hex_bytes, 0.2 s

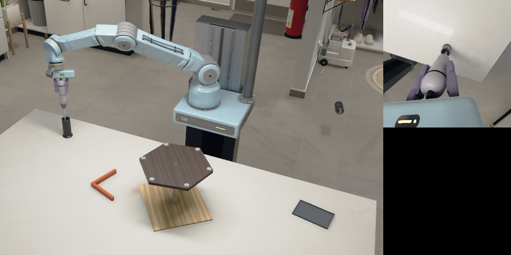R -545 1008 1765, 5 95 -31, -99 -1 -17, 34. Base. Camera 1266, 3 56 83, 100 -6 0

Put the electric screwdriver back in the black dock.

79E804927800800800FE3800800800
